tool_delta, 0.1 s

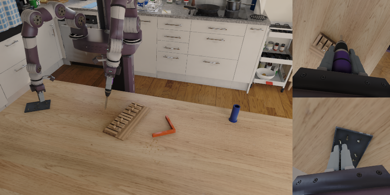R -672 839 1160, -7 100 -1, 63 4 -77, 7. L -202 645 1021, -23 97 -3, 4 4 100, 36. Base. Camera 876, 0 58 81, 100 0 0

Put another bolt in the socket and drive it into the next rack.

R500500500500500500501 L489492497499489486490 B500500500
